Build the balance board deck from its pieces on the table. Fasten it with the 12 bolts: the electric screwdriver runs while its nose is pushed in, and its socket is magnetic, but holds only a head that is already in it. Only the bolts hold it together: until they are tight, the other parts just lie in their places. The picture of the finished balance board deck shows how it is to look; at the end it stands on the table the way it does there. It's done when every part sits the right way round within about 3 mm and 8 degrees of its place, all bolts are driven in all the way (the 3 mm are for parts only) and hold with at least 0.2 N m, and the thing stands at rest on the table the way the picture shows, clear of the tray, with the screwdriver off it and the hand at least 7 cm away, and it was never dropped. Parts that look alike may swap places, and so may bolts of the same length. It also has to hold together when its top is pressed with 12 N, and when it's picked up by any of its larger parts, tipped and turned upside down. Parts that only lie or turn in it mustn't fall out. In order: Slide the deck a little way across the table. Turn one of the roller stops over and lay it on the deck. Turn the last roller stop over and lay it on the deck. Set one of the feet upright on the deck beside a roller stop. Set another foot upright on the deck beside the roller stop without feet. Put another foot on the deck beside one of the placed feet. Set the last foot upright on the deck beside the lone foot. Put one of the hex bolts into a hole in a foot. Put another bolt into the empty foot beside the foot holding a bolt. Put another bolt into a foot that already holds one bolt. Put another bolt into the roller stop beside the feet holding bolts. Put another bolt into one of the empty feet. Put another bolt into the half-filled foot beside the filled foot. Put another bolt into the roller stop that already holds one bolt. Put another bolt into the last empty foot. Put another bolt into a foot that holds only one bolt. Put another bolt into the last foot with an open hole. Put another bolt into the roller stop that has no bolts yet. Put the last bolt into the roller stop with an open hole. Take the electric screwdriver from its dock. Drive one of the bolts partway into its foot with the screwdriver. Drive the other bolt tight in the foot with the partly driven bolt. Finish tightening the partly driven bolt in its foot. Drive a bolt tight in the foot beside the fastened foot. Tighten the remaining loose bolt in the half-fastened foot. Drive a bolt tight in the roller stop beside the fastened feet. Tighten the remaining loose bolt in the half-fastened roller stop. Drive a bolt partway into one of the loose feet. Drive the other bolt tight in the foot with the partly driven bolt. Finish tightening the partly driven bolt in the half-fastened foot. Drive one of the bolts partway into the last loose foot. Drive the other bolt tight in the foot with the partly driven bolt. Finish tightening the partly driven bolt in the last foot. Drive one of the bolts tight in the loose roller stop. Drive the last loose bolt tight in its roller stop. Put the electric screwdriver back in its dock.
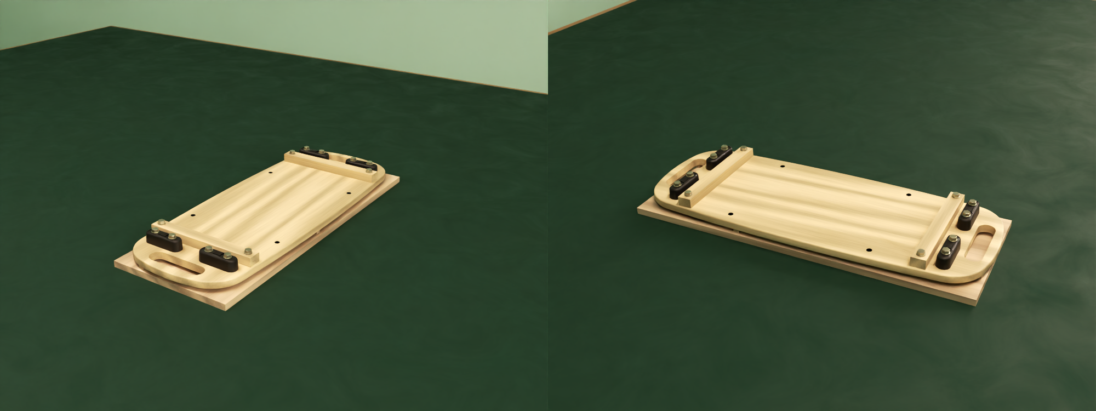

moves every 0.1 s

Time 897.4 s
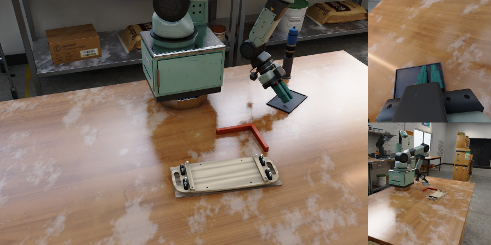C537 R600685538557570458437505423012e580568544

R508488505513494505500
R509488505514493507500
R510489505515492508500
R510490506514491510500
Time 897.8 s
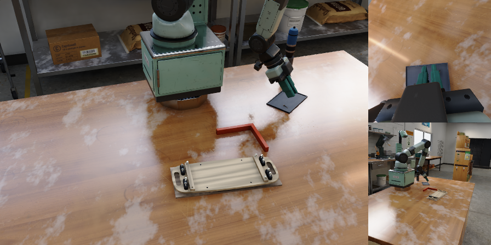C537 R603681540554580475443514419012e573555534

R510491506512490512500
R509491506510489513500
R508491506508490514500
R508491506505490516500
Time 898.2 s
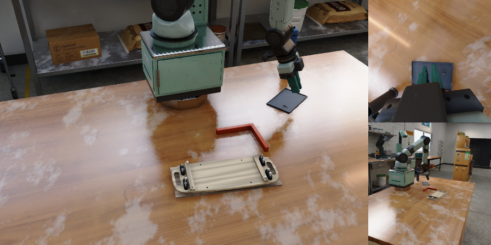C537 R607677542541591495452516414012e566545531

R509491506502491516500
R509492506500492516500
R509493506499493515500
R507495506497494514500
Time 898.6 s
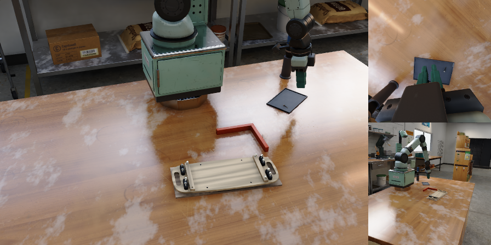C537 R611674544517598499461506408012e567542552

R505497504497496511500
R504499504497497508500
R502501501498498504500
R501502501
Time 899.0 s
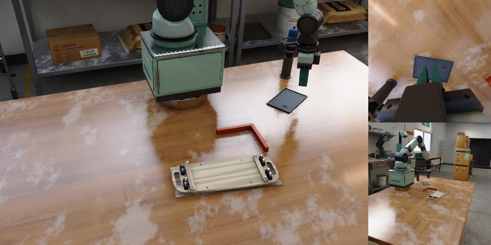C537 R613673546508600497464500407012e569545564

hold
hold
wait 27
R500498500
R500495499
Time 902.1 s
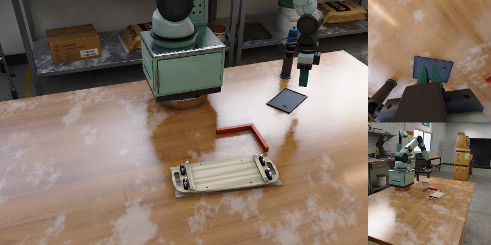C537 R613673546508600496464499407012e569545564

R499493499499501499500
R498493499498503497500
R496495498497505494500
R494499497496506491500
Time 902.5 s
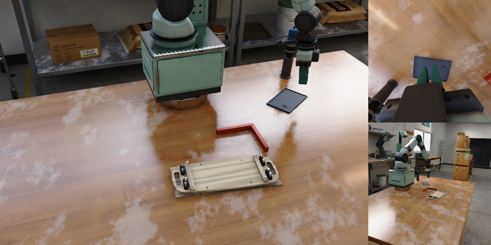C537 R612671545512599494461499408012e567542565

R492504496495508489500
R491507494494509488500
R490509494493510487500
R489509493492510486500
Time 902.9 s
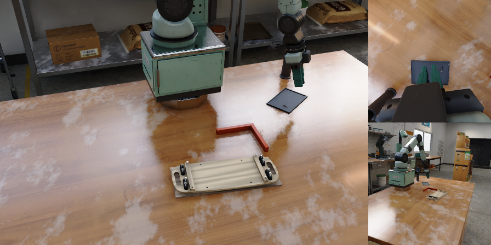C537 R609672543525596485451499413012e566541563

R489509494491510486500
R490509494490511487500
R490510495490511487500
R490510493490510487500
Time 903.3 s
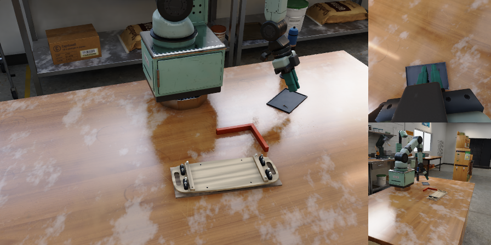C537 R604677540540585466437498422012e570546565

R490510493490510488500
R490510494490510489500
R490511496490509490500e512530521
R492511497491507492500
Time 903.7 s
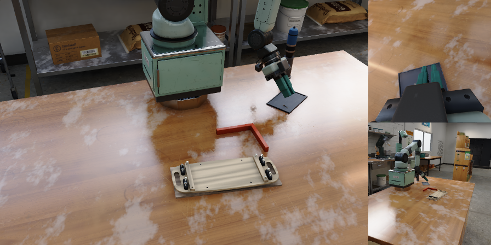C537 R600680538546573450428499431012e575558573

R495511498493505494500
R497510499496504496500
R498509499498502498500
R499506499499501499500
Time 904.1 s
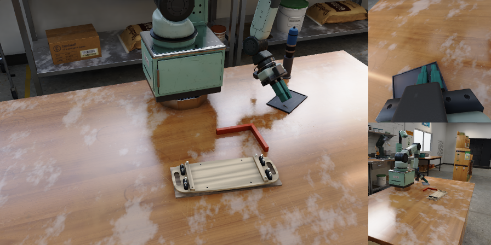C537 R598685537548565441423499437012e578566578

R500504500
R500502500
R500501500
hold
hold
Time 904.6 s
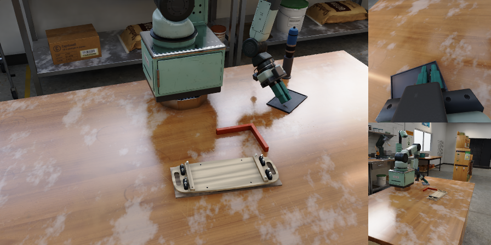C537 R598686537548564440422499437012e578568578

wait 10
R500501500
R501504501
R501506501
R500507501
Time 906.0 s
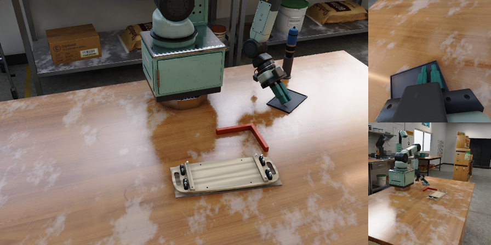C537 R598687537548564440422499437012e579569578

R499506500500499500500
R500505500
R500503500
hold
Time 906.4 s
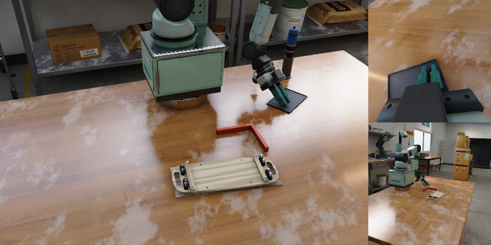C537 R598690537548564441423499436012e579571578

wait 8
R500500500500500500497
R500500500500500500497
R500500500500500500504
R500500500500500500504
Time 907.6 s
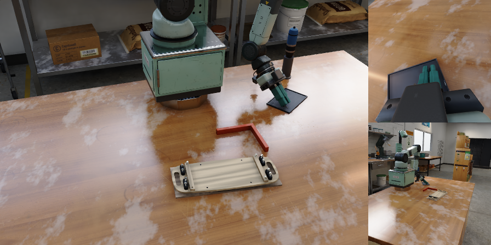C537 R598690538548564441423499436007e579571578

R500500500500500500504
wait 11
R500498500
R500494500
R499490496501500501500
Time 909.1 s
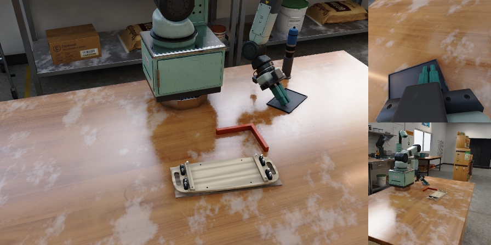C537 R598689538548564441423499436006e579570578

R497487491502500502500
R494483483504500503500
R491481477506500505500
R487481467508499507500
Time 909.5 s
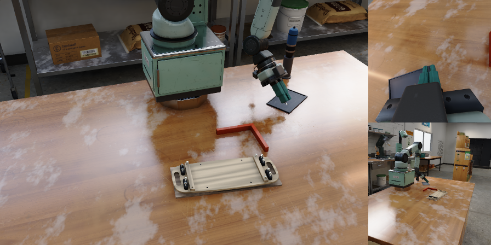C537 R596682531546570445423499436006e577561570

R484483459510498509500
R482484454511497510500
R483486454511497510500
R482488454511496510500
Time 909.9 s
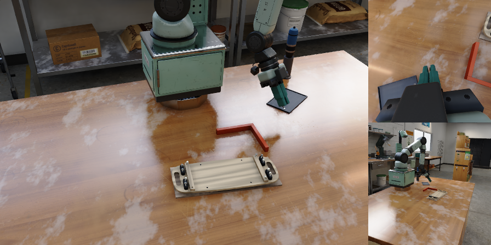C537 R589676514537582457426499433006e570546546

R482489454511495510500
R479490454511494510500
R476491454510493510500
R472494456510492510500
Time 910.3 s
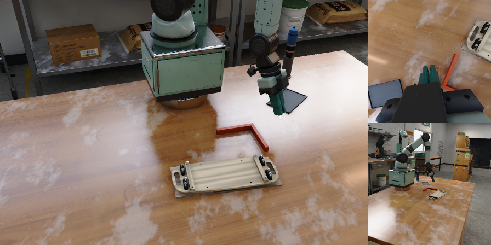C537 R580672496528592473431500427006e555537523

R470496456510492511500
R469496456510491511500
R469495456509491511500
R467496455508491511500
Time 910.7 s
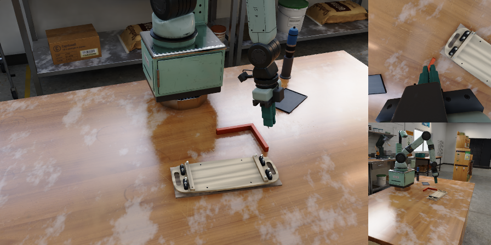C537 R568670478516598489441501419006e536536502

R466498455508491511500
R466500459507491512500
R464503461507491513500
R462504466507492514500
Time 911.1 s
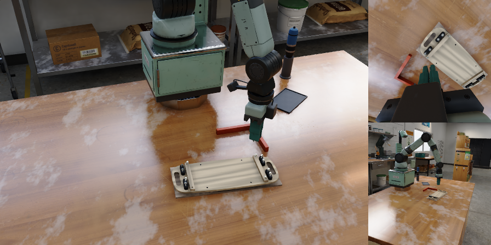C537 R554670461500600501452501412006e523541489

R459504467506492514500
R458506467506493515500
R456509467506494515500
R454511467507496515500
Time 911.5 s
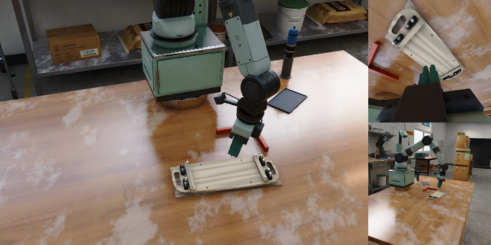C537 R536672447479597510461501408006e520550482

R454511468506497515500
R456512471506498514500
R460513474505498513500
R468514479504499511500
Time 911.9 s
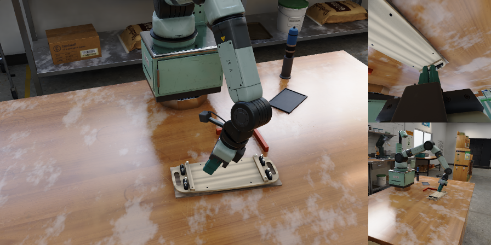C537 R520676436462591517464502407006e519562474

R477514485503500508500
R486512491502500505500
R492509494
R497505497
